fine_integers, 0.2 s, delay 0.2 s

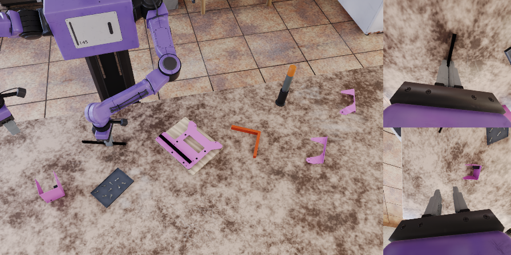R 500 -329 1048, 0 0 -100, 91 42 0, 30. L 460 -51 774, 1 1 -100, 95 -31 1, 5. Base. Camera 1258 108 1932, -55 15 -82, 26 97 0
49990,-32896,104816,16874,26482,48,2988,45960,-5102,77415,25401,18431,208,511,0,0,0

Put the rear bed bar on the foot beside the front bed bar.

49990,-32888,104819,16875,26480,47,2988,45933,-5157,79103,25404,18430,208,0,0,0,0
